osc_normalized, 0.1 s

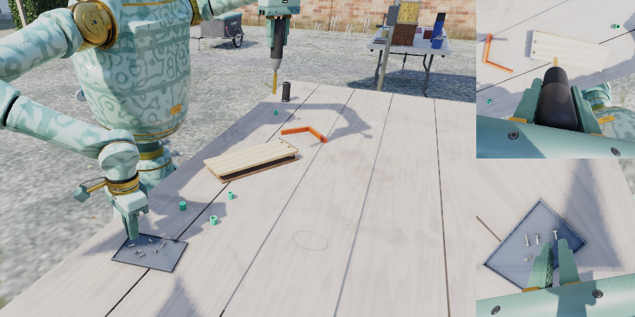R 321 -438 45, 0 -1 -100, -93 37 -1, 9. L 465 83 398, -1 1 -100, -57 -82 0, 36. Base. Camera 813 -886 577, -38 79 -48, 90 44 0

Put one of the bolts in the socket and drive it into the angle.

[0.001, 0.001, -0.007, 0.000, 0.000, 0.000, 0.83, 0.017, -0.063, -0.029, 0.000, 0.000, 0.000, 0.53, 0.000, 0.000, 0.000]
